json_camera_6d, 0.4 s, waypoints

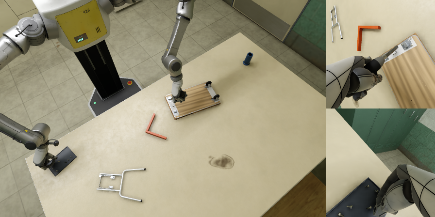R -619 308 1131, 14 48 87, -48 80 -36, 0, tips 19 44 122, 19 57 124, 7 47 74, -11 44 66. L 139 -76 1174, 74 31 59, 51 -84 -19, 0, tips 25 -82 121, 25 -83 100, 6 -53 87, -12 -40 78. Base. Camera 1894, -5 -47 -88
{"right": {"position": [-0.619, 0.308, 1.131], "rotation": [0.864, 0.367, -0.345, -0.483, 0.798, -0.360], "gripper": 0.000, "thumb": [0.019, 0.044, 0.122], "index": [0.019, 0.057, 0.124], "middle": [0.007, 0.047, 0.074], "ring": [-0.011, 0.044, 0.066]}, "left": {"position": [0.139, -0.076, 1.174], "rotation": [-0.436, -0.446, 0.782, 0.510, -0.838, -0.193], "gripper": 0.000, "thumb": [0.025, -0.082, 0.121], "index": [0.025, -0.083, 0.100], "middle": [0.006, -0.053, 0.087], "ring": [-0.012, -0.040, 0.078]}, "base": [0.000, 0.000, 0.000]}

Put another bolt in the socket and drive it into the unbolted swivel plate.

{"right": {"position": [-0.563, 0.265, 1.121], "rotation": [0.555, 0.678, -0.482, -0.823, 0.530, -0.202], "gripper": 0.001, "thumb": [0.018, 0.048, 0.121], "index": [0.020, 0.054, 0.123], "middle": [0.007, 0.047, 0.074], "ring": [-0.011, 0.044, 0.066]}, "left": {"position": [0.077, -0.048, 1.129], "rotation": [-0.574, -0.374, 0.728, 0.460, -0.883, -0.091], "gripper": 0.000, "thumb": [0.029, -0.095, 0.110], "index": [0.025, -0.077, 0.098], "middle": [0.006, -0.052, 0.083], "ring": [-0.013, -0.042, 0.073]}, "base": [0.000, -0.001, 0.000]}
